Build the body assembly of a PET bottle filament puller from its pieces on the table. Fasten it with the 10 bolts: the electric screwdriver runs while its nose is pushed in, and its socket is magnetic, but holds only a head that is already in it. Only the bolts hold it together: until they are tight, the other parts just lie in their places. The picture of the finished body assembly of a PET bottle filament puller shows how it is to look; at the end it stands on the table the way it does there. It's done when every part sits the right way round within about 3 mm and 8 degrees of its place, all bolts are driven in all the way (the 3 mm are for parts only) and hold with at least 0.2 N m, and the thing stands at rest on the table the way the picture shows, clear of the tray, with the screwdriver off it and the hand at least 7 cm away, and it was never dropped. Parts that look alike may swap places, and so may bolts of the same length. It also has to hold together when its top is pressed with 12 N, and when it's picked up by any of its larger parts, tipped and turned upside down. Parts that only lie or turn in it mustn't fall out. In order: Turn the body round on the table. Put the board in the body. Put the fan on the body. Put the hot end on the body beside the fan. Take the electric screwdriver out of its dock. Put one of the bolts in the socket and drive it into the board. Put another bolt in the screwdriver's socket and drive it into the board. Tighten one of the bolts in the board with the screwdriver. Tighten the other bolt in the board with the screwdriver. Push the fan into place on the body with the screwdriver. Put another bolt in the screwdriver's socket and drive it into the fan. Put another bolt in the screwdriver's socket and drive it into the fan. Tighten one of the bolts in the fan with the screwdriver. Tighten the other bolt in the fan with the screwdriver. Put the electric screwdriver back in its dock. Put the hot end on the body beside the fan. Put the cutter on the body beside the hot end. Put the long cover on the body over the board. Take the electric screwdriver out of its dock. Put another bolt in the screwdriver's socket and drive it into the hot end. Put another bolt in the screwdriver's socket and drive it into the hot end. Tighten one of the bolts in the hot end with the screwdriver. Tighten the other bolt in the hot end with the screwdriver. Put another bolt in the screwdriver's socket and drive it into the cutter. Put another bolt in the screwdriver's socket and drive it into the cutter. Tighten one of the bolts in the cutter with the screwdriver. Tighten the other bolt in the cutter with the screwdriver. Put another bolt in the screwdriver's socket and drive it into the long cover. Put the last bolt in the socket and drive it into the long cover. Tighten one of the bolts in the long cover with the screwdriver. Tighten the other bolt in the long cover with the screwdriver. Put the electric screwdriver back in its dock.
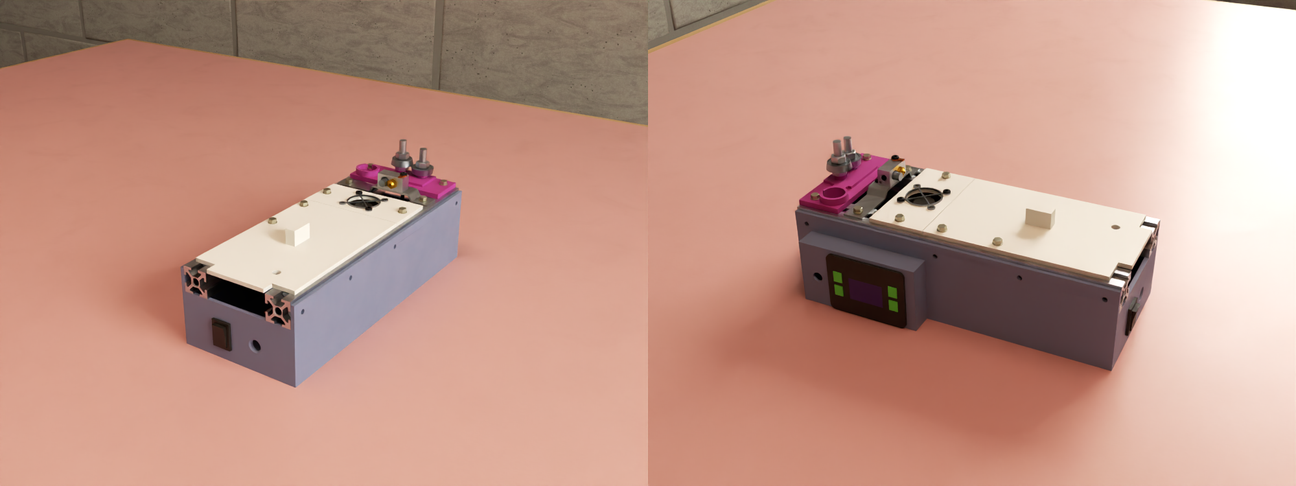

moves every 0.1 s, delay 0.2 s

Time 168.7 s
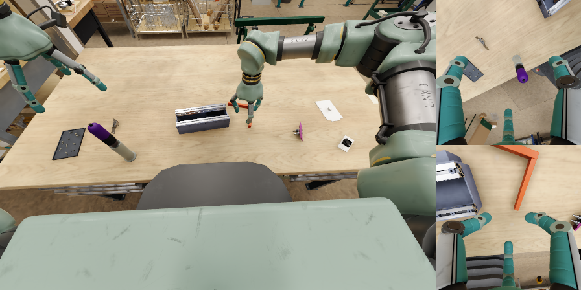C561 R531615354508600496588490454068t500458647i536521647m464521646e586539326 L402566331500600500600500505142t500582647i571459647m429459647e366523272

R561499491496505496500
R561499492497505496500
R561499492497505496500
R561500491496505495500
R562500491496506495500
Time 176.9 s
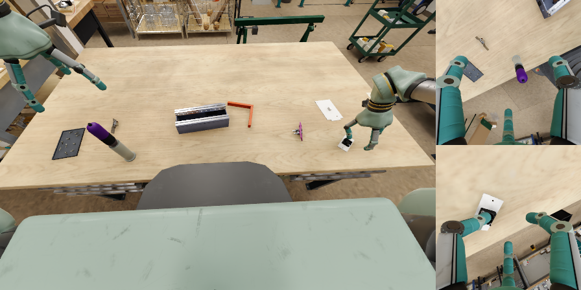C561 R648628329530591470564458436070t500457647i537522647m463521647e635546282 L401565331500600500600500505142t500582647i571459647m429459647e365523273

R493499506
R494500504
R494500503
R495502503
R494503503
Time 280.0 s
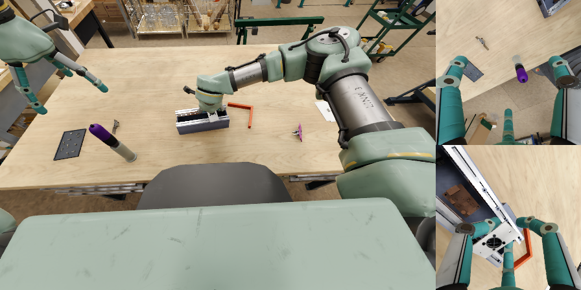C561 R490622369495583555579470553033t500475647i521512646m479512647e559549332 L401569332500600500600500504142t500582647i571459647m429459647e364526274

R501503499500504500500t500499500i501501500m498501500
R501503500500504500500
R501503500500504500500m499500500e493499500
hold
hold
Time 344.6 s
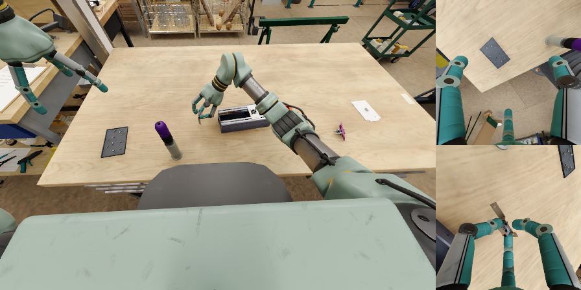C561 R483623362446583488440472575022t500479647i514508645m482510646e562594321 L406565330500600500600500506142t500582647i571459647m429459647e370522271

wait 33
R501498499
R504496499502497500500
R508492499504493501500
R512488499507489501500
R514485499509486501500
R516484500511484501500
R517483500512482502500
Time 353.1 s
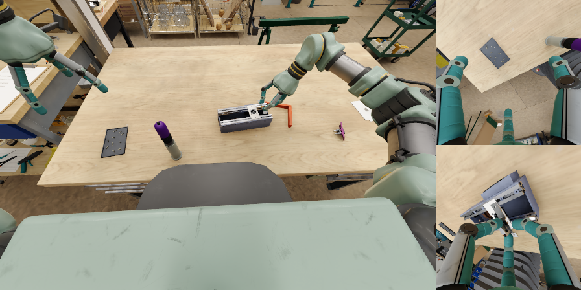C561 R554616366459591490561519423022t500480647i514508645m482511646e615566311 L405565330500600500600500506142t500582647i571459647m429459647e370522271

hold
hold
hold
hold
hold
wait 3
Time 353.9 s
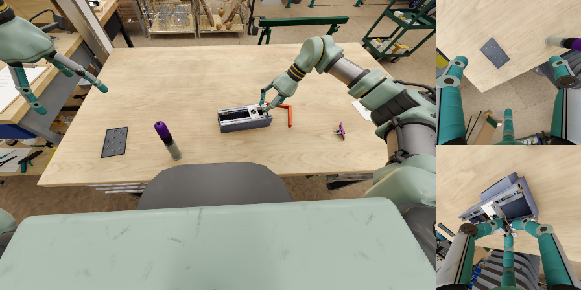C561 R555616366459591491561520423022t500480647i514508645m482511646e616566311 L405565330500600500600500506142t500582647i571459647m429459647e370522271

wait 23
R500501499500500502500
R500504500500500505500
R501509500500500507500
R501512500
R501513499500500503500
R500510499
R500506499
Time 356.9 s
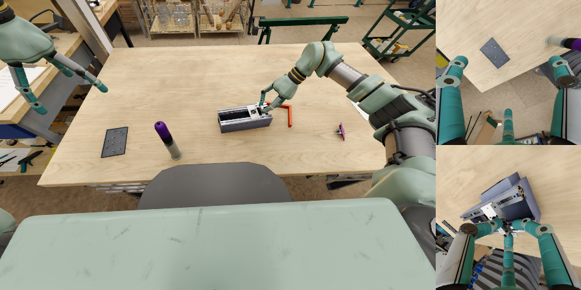C561 R554619366453588491560524423022t500480647i514508645m482511646e616569310 L405565330500600500600500506142t500582647i571459647m429459647e370522271

hold
Rm501497500
hold
Rm502497500
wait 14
Rm503498498
hold
hold
hold
hold
hold
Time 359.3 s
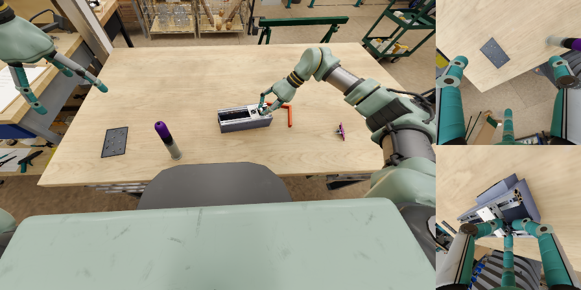C561 R554622366452587491559524423024t500479647i514508645m481511646e616570309 L405565330500600500600500506142t500582647i571459647m429459647e370522272

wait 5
Rt500501499m502498499
Rt500501500m501499500
R500498499t500499500i501501500m499500500
Rt500498500i502501500m498501500
Rt500499500i501500500m499500500
R501497499t500499500i502501500m499501500
R501495499t500496500i505503500m497502500
R500491499
R499486499i505503501m498501500
R500480499
R500476499
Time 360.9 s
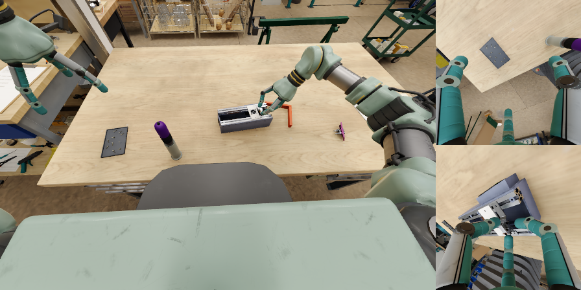C561 R554620366453588491559524423033t500475647i519511645m478513646e616570309 L405565330500600500600500506142t500582647i571459647m429459647e370522271

R500477499i502501501
R500482498
R500489499
hold
R500498499
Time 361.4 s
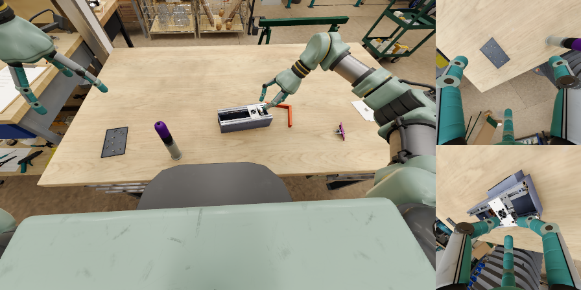C561 R554611366453588491559524423036t500474646i522513647m478513646e617565310 L405565330500600500600500506142t500582647i571459647m429459647e370522271

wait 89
Rt500498500i502501500m498501500
R500493499t500490500i509505500m491505500
R500486499t500495500i503502500m496502500
R500475499t500492500i507504500m493504500
R501468499t500496500i503502500m497501500
R501464498t500491500i509505500m491505500
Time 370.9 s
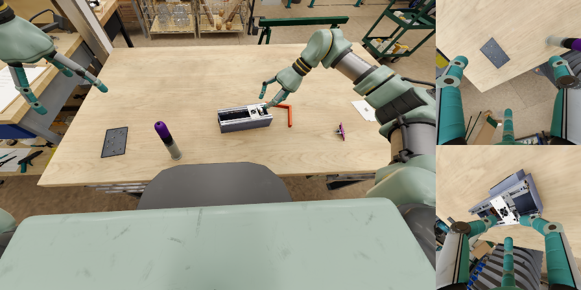C561 R554609366452587491559524423048t500468647i528516647m473516646e617564310 L405565330500600500600500506142t500582647i571459647m429459647e370522271

R500465498t500494500i505503500m495503500
R500471499t500493500i507504500m492504500
R500478499t500487500i512507500m488507500
R500486499t500480500i518511500m482510500
Rt500475500i522513500m478513500
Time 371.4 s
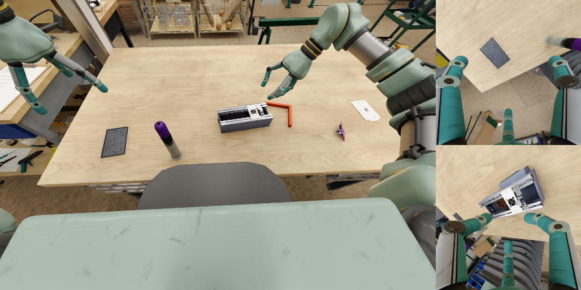C561 R554595366453588491559524423066t500459647i535520647m465520646e617556312 L405565330500600500600500506142t500582647i571459647m429459647e370522271

Rt500472500i524514500m476514500
Rt500478500i520512499m480512500
Rt500488500
Rt500495499i505503499
Rt500499500
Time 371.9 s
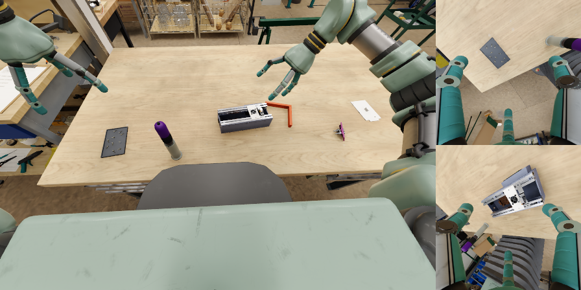C561 R554592366453588491559524423138t500422647i566538647m434538647e617555312 L405565330500600500600500506142t500582647i571459647m429459647e370522271

hold
hold
hold
hold
B497505500
B491515500
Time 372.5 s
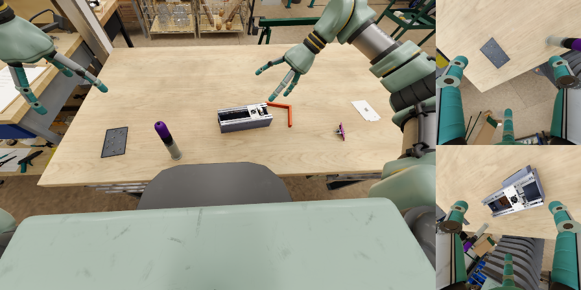C561 R554592366452588491559524423142t500418647i571541646m429541647e617555312 L405565330500600500600500506142t500582647i571459647m429459647e370522271

B484528500
B478539500
B473548500
B471551500
B472550499
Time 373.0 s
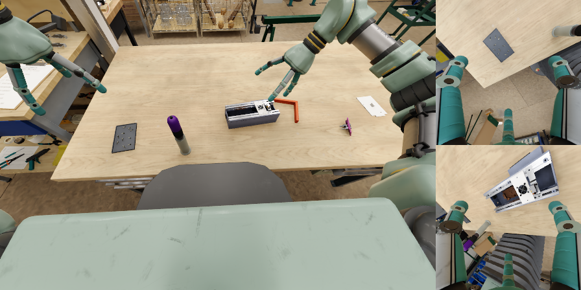C561 R548592360452587491558524422142t500418647i571541646m429541647e612555306 L399565326500600500600500505142t500582647i571459647m429459647e364523269

B475544499
B480535500
B487523501
B495510500
hold
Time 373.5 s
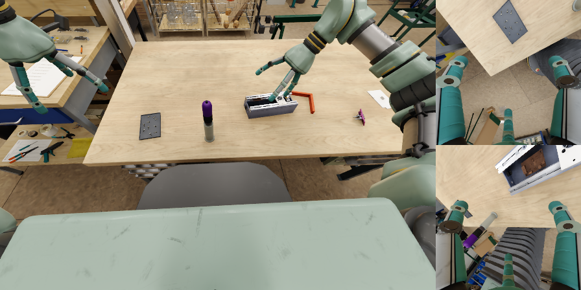C560 R554596366453588492558524423142t500418647i571541646m429541647e618559312 L404570332500600500600500505142t500582647i571459647m429459647e370527276

hold
hold
hold
hold
hold
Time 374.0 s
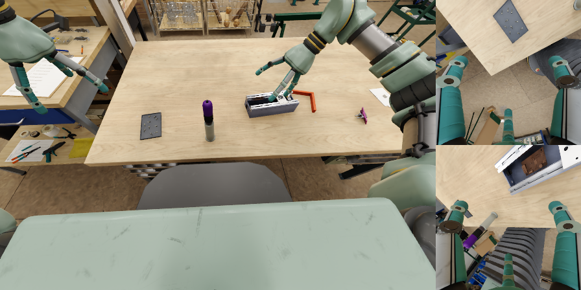C561 R554597366452587491558524422142t500418647i571541646m429541647e615559310 L405570332500600500600500505142t500582647i571459647m429459647e368527274

hold
hold
hold
hold
hold
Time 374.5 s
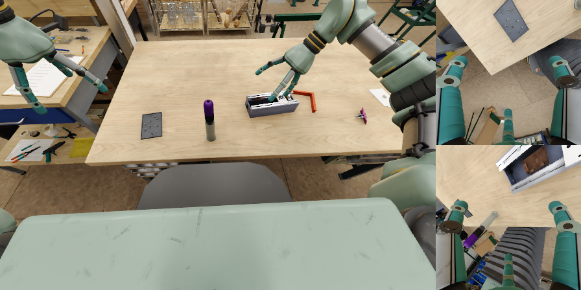C561 R551593364452588491559524423142t500418647i571541646m429541647e613556309 L401566329500600500600500505142t500582647i571459647m429459647e365523270

hold
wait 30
R500499499
R498499499502499501500
R496499500504497502500
R494499501506495503500e500500500
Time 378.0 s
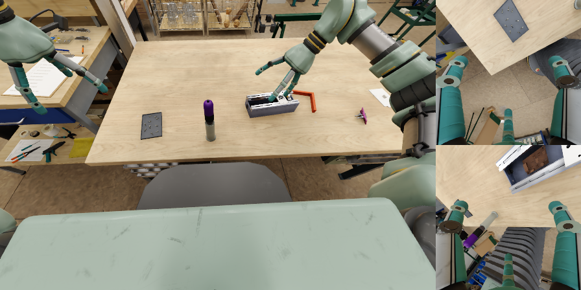C561 R550593364452588491559524423142t500418647i571541646m429541647e613556309 L401566329500600500600500505142t500582647i571459647m429459647e365523270

R492499502508493505500
R489498502510492506500e502498499
R486497503512491508500
R483495503515490509500e503498497
R481494503517489510500e504499496
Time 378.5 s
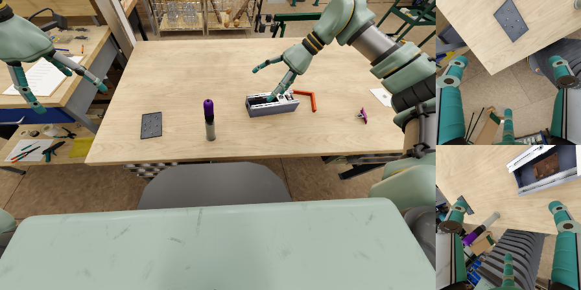C561 R546592365447585496564537432142t500418647i571541646m429541647e614555308 L401566329500600500600500505142t500582647i571459647m429459647e365524270

R478492502518488511500e505497496
R477493501519489512500e505502496 Le501502503
R475488502520490514500e505501495
R474483501521491515500e506499494
R475484500522492516500e506501493
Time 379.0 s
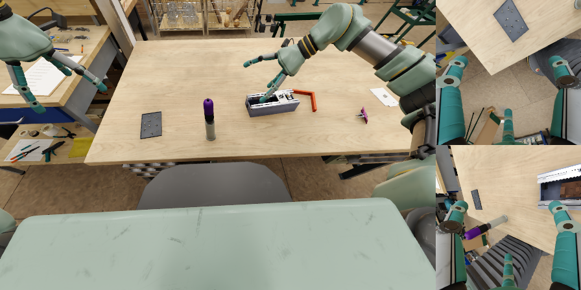C562 R539592364435576507566560454142t500418647i571541646m429541647e617557303 L402568327500600500600500505142t500582647i571459647m429459647e366526269

R475481499523494516500e506502493
R477477500523496516500e507500493
R480478500522498516500e507502493
R484476501522501516500e507503493
R488473502521504516500e507501492
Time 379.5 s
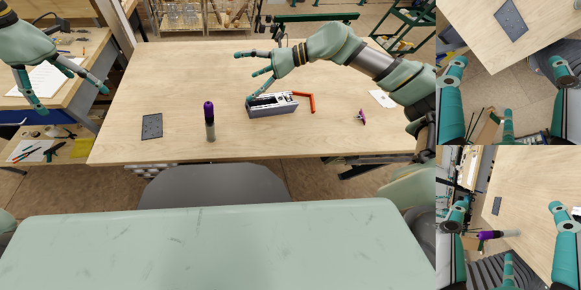C561 R527583369418554521552584487142t500418647i571541646m429541647e621555303 L402567330500600500600500505142t500582647i571459647m429459647e366524272

R493476502520506514500e507502492
R497477503519508513500e506502492
R501479504517510511500
R505481505516512510500e506502493
R509486505514514508500
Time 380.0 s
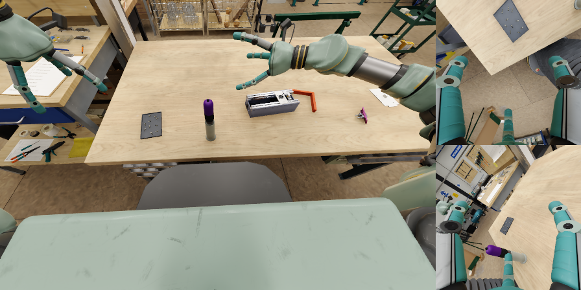C561 R520569370411522540530594517142t500418647i571541646m429541647e624554298 L401566329500600500600500505142t500582647i571459647m429459647e365522271

R513489506512515506500
R514488506510515505500
R516492504509514503500e504502494
R517496503507514501500
R517498503506513500500e503504495
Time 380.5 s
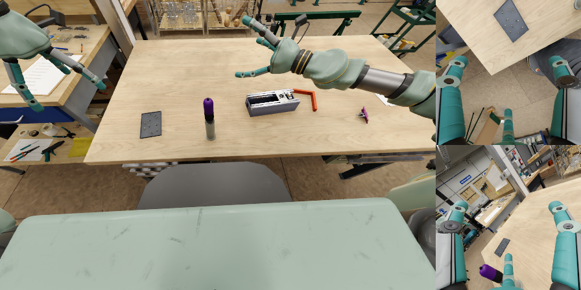C562 R526564371421503561526592529142t500418647i571541646m429541647e628555290 L403567327500600500600500505142t500582647i571459647m429459647e366524269

R515500503505512500500
R514500502504511499500
R512501501503509499500
R510500500502507499500
R507501499501505499500
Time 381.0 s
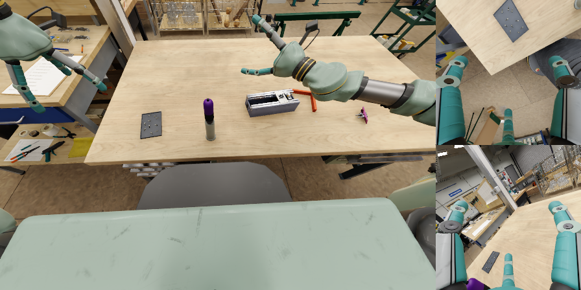C562 R533565373433497574531590531142t500418647i571541646m429541647e629556288 L402567327500600500600500505142t500582647i571459647m429459647e366525269

R505499499
hold
hold
R500499499
hold
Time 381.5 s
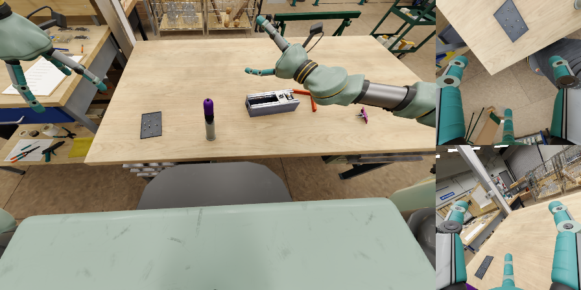C562 R537565373439497579535589530142t500418647i571541646m429541647e630555287 L402567327500600500600500505142t500582647i571459647m429459647e366525269

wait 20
R499500497
R495505491500498499500
R490511483499496499500
R484518475499494499500
R479522470499492499500
R475526466499490499500
R473528464499489499500
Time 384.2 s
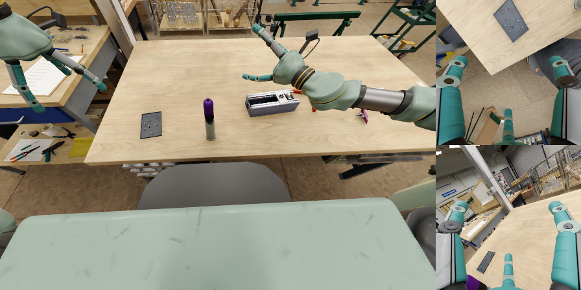C562 R533569369436498576534589531142t500418647i571541646m429541647e630557287 L403567327500600500600500505142t500582647i571459647m429459647e366525269

R473529462499489499500
R472530461499488499500
R472530461500488500500
R472530461500488501500
R472530461501489501500
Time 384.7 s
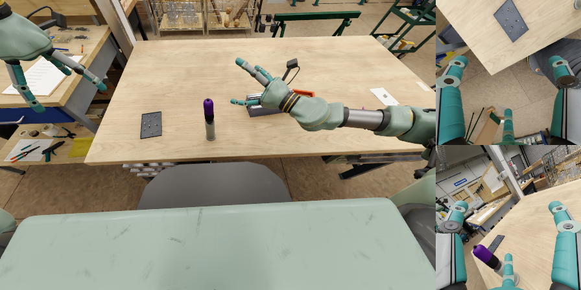C562 R521582352424500565530589535142t500418647i571541646m429541647e629566287 L402567327500600500600500505142t500582647i571459647m429459647e366525269

R474528463501490502500e489528503
R476525466501491502500
R480520472501492502500
R485515479501494501500
R490510486501496501500
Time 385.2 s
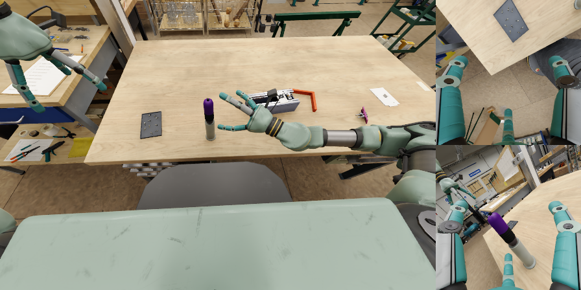C562 R508596335414498552522589540142t500418647i571541646m429541647e625579288 L403567327500600500600500505142t500582647i571459647m429459647e366525269

R495505492
hold
hold
hold
hold
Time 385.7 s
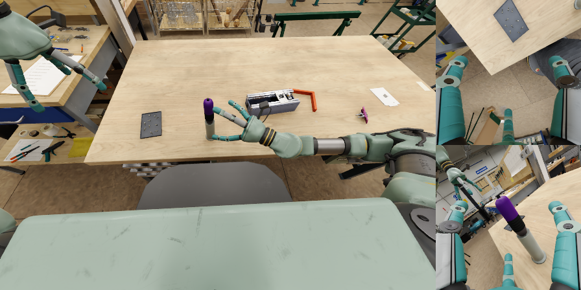C562 R504601329411496546519589542142t500418647i571541646m429541647e622584288 L403567327500600500600500505142t500582647i571459647m429459647e366525269

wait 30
R494498502
R487496505
R477495510
R471494514
R467492516
R465491516
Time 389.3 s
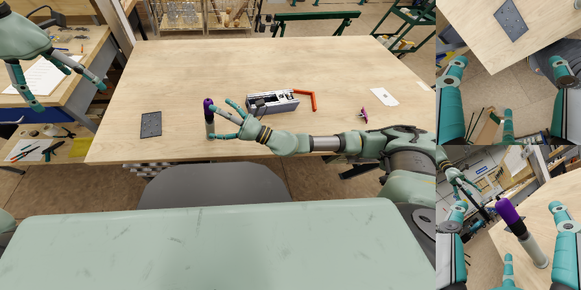C562 R500600331411496546518589542142t500418647i571541646m429541647e619585292 L402567327500600500600500505142t500582647i571459647m429459647e366525269

R467492514
R471493513
R478495510
R483496508
R487498506
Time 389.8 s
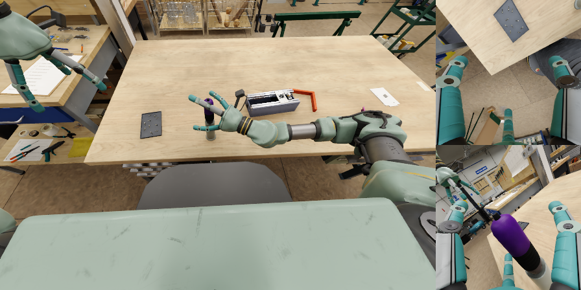C562 R485597339411496546518589542142t500418647i571541646m429541647e605585304 L403567327500600500600500505142t500582647i571459647m429459647e367525269

R489498506
R492498504
hold
hold
hold
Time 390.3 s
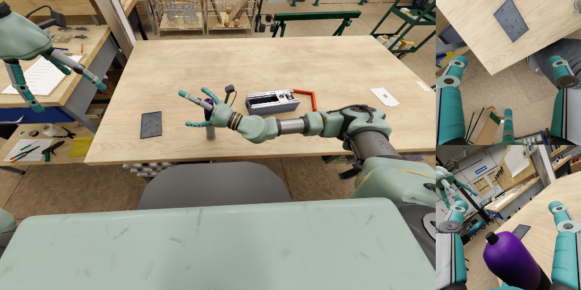C562 R478596342411496546518589542142t500418647i571541646m429541647e599585309 L403567327500600500600500505142t500582647i571459647m429459647e367525269

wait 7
Rt500506502i484490505m513492505
Rt500520504i433460494m566461495
Rt500553503i405443450m596444452
Rt500565494i423456398m580454399
Rt500552489i483493379m519490377
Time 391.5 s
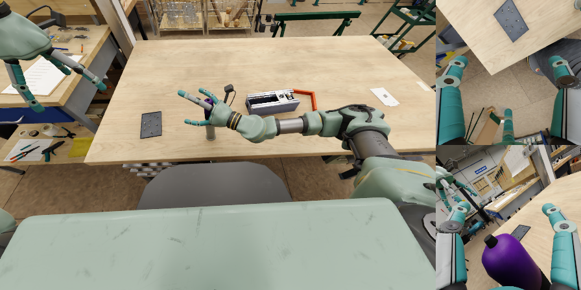C562 R478596342411496546519589542082t500431650i533518651m466520653e599585309 L403567327500600500600500505142t500582647i571459647m429459647e367525269

Rt500529488i495519392m506514390
Rt500517490i495522400m506518397
Ri496520404m509517401
Rt500509494i498521404m507517401
Rt500509496i495519405m509516402
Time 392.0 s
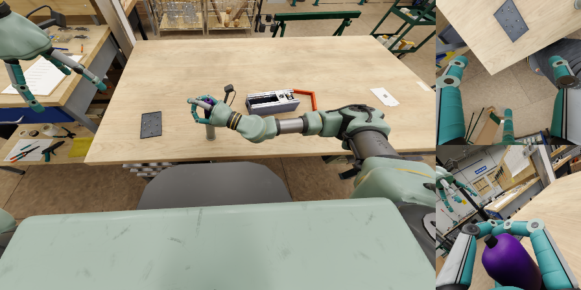C562 R478596342411496546519589542017t500487643i501481619m492484620e599585309 L403567327500600500600500505142t500582647i571459647m429459647e367525269

Rt500508497i498521404m511516401
Rt500508497i496520405m509516403
Ri496519405m507517402
Ri498520404m508517402
Ri496520405m509516403
Ri498521404m511516401
Ri496520405m509516403
Ri496519405m507517402
Ri498520404m508517402
Ri496520405m509516403
Ri498521404m511516401
Ri496520405m509516403
Ri496519405m507517402
Ri498520404m508517402
Ri496520405m509516403
Ri498521404m511516401
Ri496520405m509516403
Ri496519405m507517402
Ri498520404m508517402
Ri496520405m509516403
Ri498521404m511515401
Ri496520405m509516403
Ri496519405m507517402
Ri498520404m508517402
Ri496520405m509516403
Ri498521404m511515401
Ri496520405m509516403
Ri496519405m507517402
Ri498520404m508517402
Ri496520405m509516403
Ri498521404m511515401
Ri496520405m509516403
Ri496519405m507517402
Ri498520404m508517402
Ri496520405m509516403
Ri498521404m511515401
Rt500507498i491516409m513513404
Rt500491505i479507433m526505424
Rt500465511i474500478m536497468
Rt500446508i504517523m512510515
Rt500442500i556548532m461538532
Rt500460494i561552523m435552520
Ri558544506m440541509
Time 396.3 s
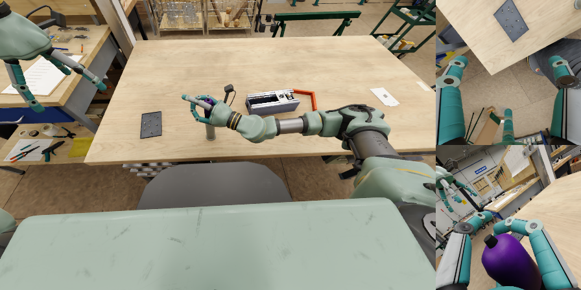C562 R478596342411496546519589542039t500438652i512494642m494497639e599585309 L403567327500600500600500505142t500582647i571459647m429459647e367525269

Ri531524494m462527495
hold
Rm493505497
Rt500499500
Ri501501499
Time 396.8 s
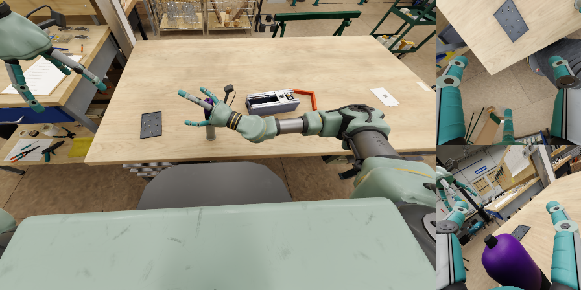C562 R478596342411496546519589542142t500418646i569539648m430540648e599585309 L403567327500600500600500505142t500582647i571459647m429459647e367525269

hold
hold
Rt500501500
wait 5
R505499496
R513500493
R523500488
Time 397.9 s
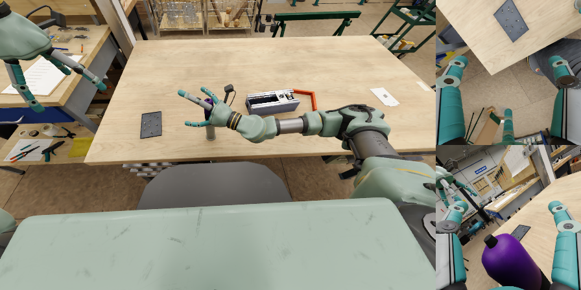C562 R478596342411496546519589542142t500418646i571541646m429541647e599585309 L403567327500600500600500505142t500582647i571459647m429459647e367525269

R532500485e529495481
R539500480500499500500
R543500477
R542501477
R538500479
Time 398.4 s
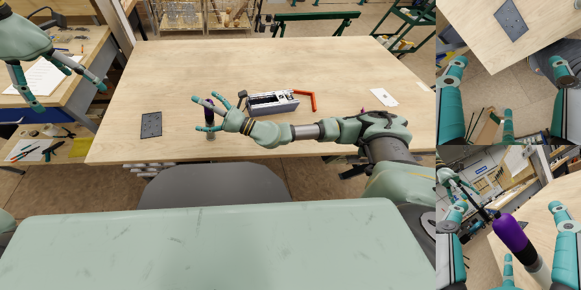C562 R492598335411497546519589542142t500418646i571541646m429541647e612584299 L403568327500600500600500505142t500582647i571459647m429459647e366525269

R530500483
R522499488
R513499492
hold
hold
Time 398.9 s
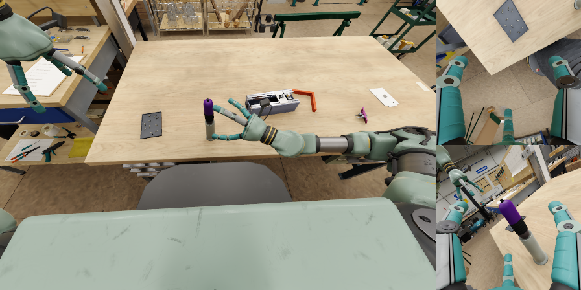C562 R504598329411497546519589542142t500418646i571541646m429541647e623583288 L402568327500600500600500505142t500582647i571459647m429459647e366525269

hold
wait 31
R494498502
R486498506
R476498511
R468498514
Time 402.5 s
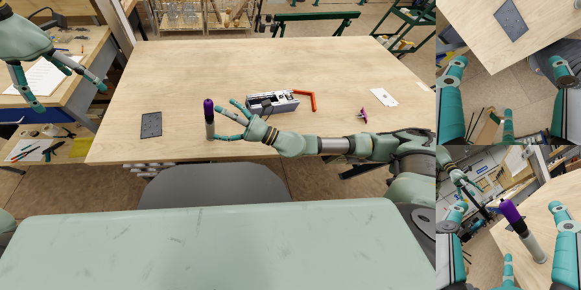C562 R504598329411497546518589543142t500418646i571541646m429541647e624583287 L403568327500600500600500505142t500582647i571459647m429459647e366525269

R464498516
R463498518
R466498518
R470498516
R476499512
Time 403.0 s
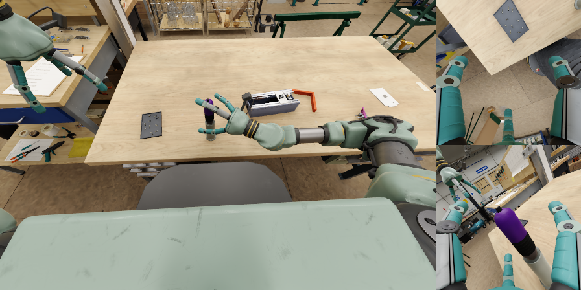C562 R489598336411496545518589543142t500418646i571541646m429541647e611585299 L403568327500600500600500505142t500582647i571459647m429459647e366525269

R481498509
R485498508
R488498506
R492498504
hold
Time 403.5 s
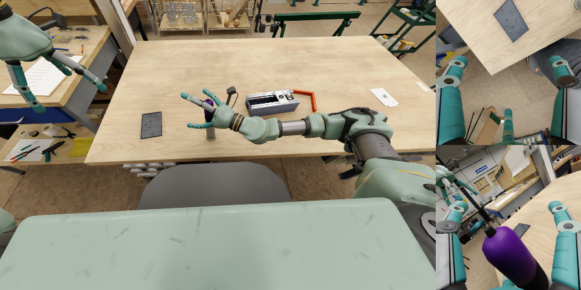C562 R479598342411497546518589543142t500418646i571541646m429541647e601586307 L403568327500600500600500505142t500582647i571459647m429459647e366525269

hold
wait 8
Rt500503501i490494504m510494504
Rt500519505i443466500m558466500
Rt500549504i407445461m593446461
Rt500564495i415451407m585451408
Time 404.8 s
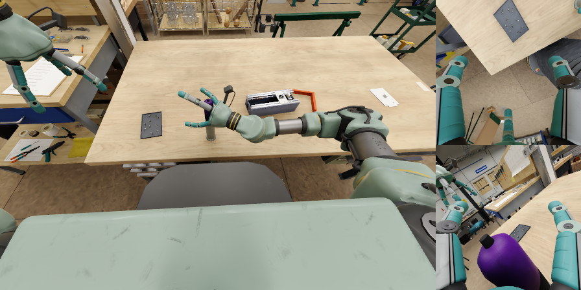C562 R477598343411497546518589542142t500419646i569540647m431540647e598586309 L403568327500600500600500505142t500582647i571459647m429459647e366525269

Rt500558487i470485378m530484378
Rt500531489i495514389m504512387
Rt500515492i521524430m484515407
Rt500509493i521516461m473522432
Ri522516458m466526432
